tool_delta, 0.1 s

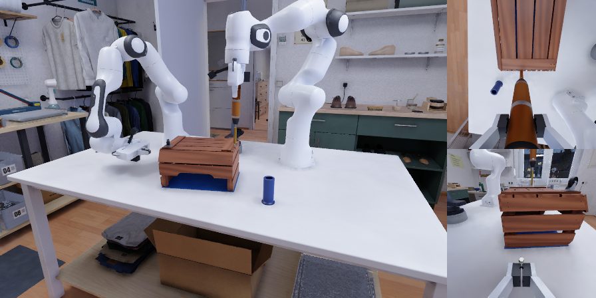R -361 373 1186, 97 12 -22, -22 0 -98, 2. L 46 94 1035, -3 100 0, 17 1 99, 31. Camera 468, 0 29 96, 100 1 0

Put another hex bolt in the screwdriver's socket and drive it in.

R500500500500500500501 L499503501500499500469
